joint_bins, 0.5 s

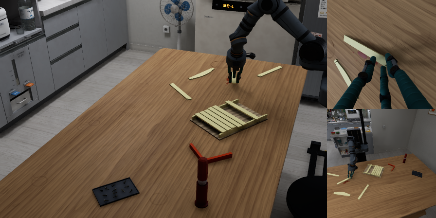R joints -5 13 42 111 -63 32 -41, 598 -149 47, 10 -40 -91, -95 22 -20, 30. Torso joints 703. Base. Camera 183 1760 945, 35 -80 -49, -92 -39 -2

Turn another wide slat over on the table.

140 122 139 119 164 117 96 55 128 128 128 128
